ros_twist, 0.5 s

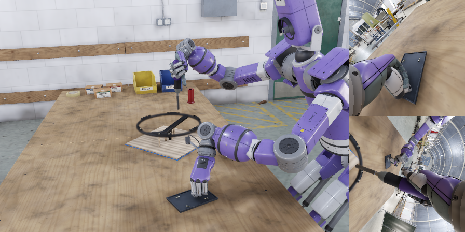R 606 -215 337, 84 37 -40, -43 90 -6, 0, tips 66 95 79, 21 40 86, 5 31 74, -11 24 55. L 566 201 1, 0 0 -100, -47 -88 0, 0, tips 18 -40 106, 19 -53 108, 6 -43 74, -10 -41 65. Base. Camera 775 1213 646, -13 -94 -32, -99 15 -4

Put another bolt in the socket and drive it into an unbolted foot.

right_twist: {linear: {x: 0.000, y: 0.000, z: 0.000}, angular: {x: 0.00, y: 0.00, z: 0.00}}
right_gripper: {position: 0.000}
right_thumb: {thumb_x: 0.000, thumb_y: 0.000, thumb_z: 0.000}
right_index: {index_x: 0.000, index_y: 0.000, index_z: 0.000}
right_middle: {middle_x: 0.000, middle_y: 0.000, middle_z: 0.000}
right_ring: {ring_x: 0.000, ring_y: 0.000, ring_z: 0.000}
left_twist: {linear: {x: -0.001, y: 0.001, z: 0.021}, angular: {x: 0.00, y: 0.00, z: 0.00}}
left_gripper: {position: 0.000}
left_thumb: {thumb_x: 0.000, thumb_y: -0.007, thumb_z: -0.001}
left_index: {index_x: 0.001, index_y: 0.005, index_z: -0.003}
left_middle: {middle_x: 0.000, middle_y: 0.000, middle_z: -0.006}
left_ring: {ring_x: 0.000, ring_y: -0.002, ring_z: -0.006}
cmd_vel: {linear: {x: 0.000, y: 0.000}, angular: {z: 0.000}}
